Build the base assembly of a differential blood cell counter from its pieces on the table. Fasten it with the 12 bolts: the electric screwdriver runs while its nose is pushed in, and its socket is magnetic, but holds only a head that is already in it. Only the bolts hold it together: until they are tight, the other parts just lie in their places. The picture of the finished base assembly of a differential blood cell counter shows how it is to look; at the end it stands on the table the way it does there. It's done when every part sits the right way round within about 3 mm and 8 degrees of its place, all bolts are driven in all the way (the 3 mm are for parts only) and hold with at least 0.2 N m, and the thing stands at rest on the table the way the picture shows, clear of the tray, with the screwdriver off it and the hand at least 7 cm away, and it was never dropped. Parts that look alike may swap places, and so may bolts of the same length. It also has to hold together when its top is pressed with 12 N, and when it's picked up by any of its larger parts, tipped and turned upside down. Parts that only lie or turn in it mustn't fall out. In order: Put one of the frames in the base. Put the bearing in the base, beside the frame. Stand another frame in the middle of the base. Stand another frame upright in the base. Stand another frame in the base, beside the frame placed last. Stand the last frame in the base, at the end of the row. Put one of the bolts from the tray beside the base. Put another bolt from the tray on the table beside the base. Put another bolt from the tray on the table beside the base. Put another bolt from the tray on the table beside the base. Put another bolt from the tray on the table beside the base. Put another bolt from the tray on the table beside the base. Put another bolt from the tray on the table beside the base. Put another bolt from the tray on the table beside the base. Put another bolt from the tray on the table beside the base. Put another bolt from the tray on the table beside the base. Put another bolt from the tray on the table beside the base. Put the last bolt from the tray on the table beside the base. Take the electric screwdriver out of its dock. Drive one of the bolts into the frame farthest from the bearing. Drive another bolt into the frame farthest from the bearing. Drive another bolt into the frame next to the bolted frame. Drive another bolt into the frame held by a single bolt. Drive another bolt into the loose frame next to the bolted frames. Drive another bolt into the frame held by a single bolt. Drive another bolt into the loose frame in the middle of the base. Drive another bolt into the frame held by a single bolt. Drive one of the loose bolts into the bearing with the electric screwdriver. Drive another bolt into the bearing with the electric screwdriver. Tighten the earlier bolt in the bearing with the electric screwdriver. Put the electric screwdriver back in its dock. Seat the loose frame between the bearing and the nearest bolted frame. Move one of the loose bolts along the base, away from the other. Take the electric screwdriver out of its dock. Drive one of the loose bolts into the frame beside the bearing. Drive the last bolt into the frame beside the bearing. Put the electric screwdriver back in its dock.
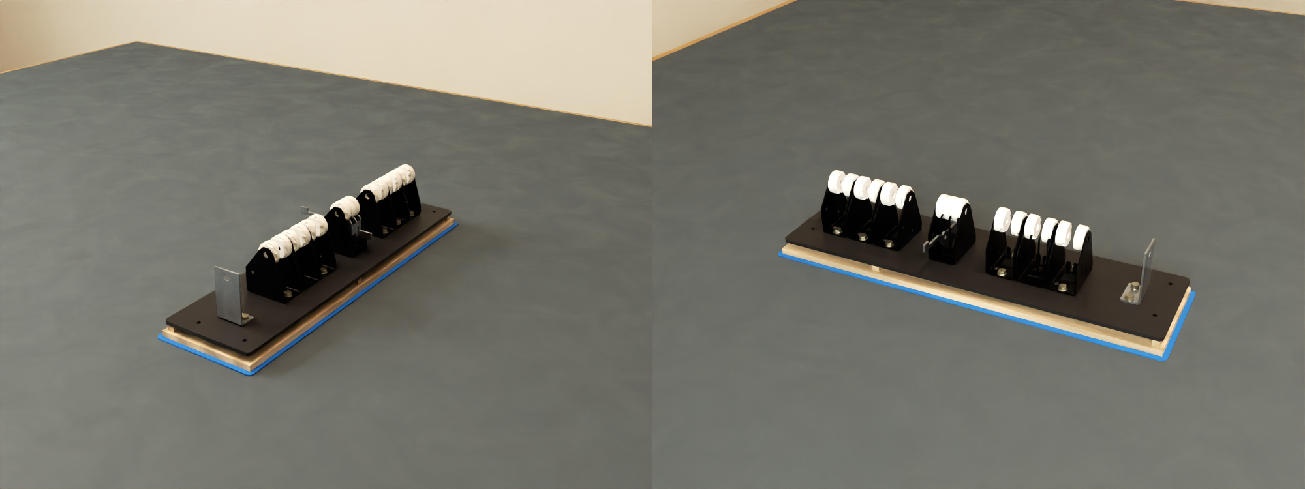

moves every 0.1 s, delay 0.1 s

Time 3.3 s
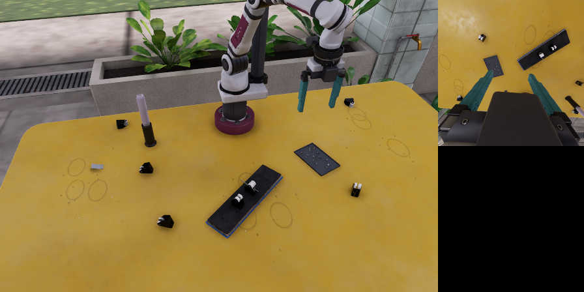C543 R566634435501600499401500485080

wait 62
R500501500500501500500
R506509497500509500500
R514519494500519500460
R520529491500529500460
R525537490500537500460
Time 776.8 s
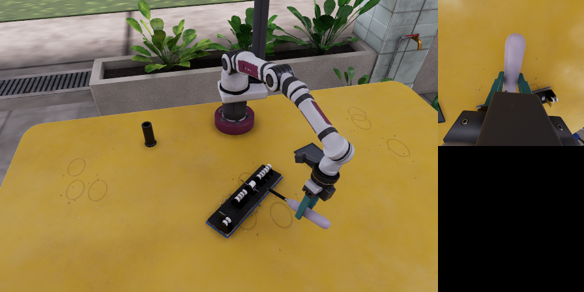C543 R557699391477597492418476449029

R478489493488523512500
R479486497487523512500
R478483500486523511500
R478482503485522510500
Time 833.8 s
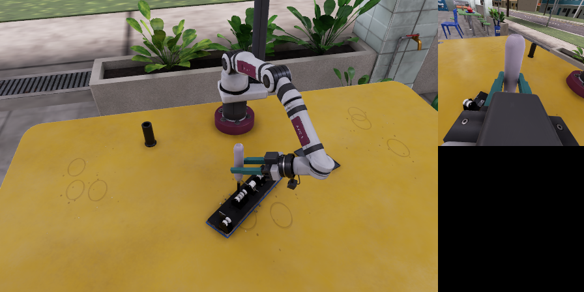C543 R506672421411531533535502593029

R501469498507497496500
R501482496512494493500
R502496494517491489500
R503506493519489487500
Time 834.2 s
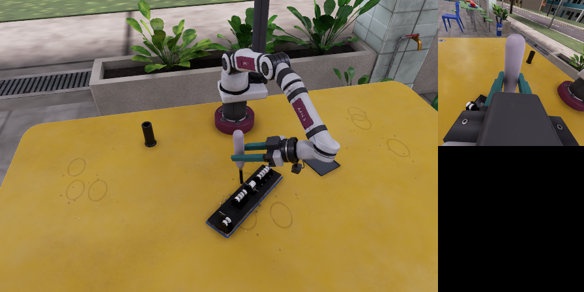C543 R506659420412534532530491595029

R504511492520488486500
R505514492520487486500
R506515491519486486500
R506515491518486486500
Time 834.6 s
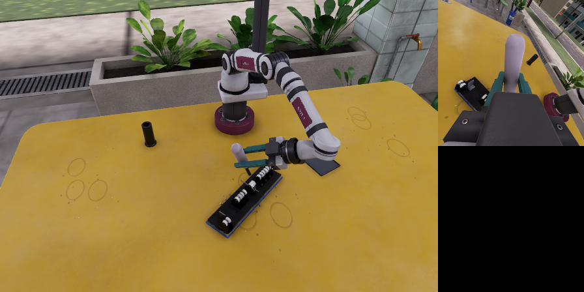C543 R508664416414543528508458590029

R508516491517486485500
R509516491517485485500
R510516491516484485500
R512517490515483485500
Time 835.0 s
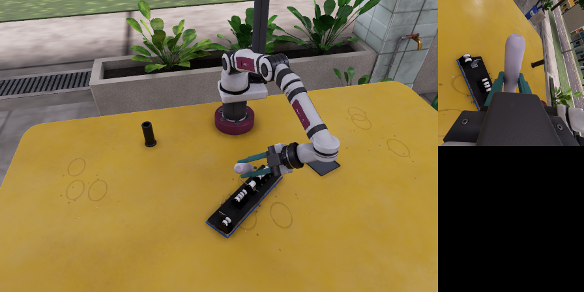C543 R512671412420555523477436574029

R514517490515482485500
R515516490514482485500
R517514490513481485500
R519514490512480485500
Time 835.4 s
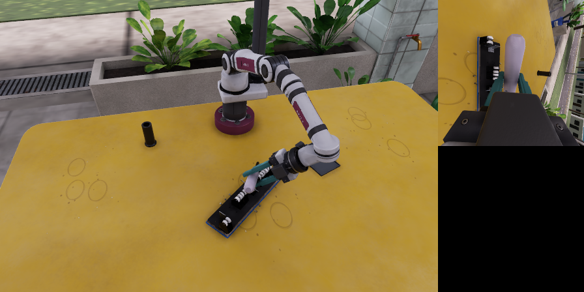C543 R518679408428568517446431547029

R520515489511480485500
R522514489510480485500
R524512488509479485500
R526511486508478485500
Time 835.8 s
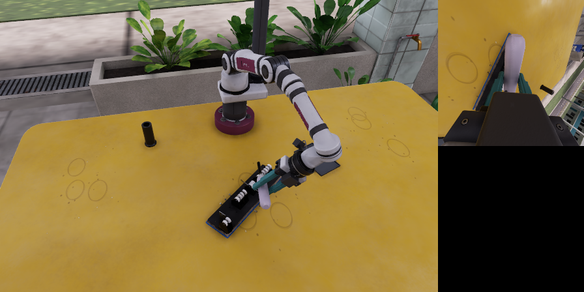C543 R527686403441580510421440515029

R527511486507477485500
R528509486505477485500
R528507486504477486500
R530506485502476486500
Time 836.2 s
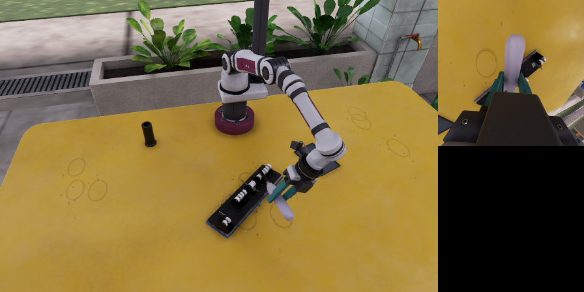C543 R540692397460592500411461475029

R532505485501476486500
R531504485499476487500
R529506486498476487500
R524512490498479489500
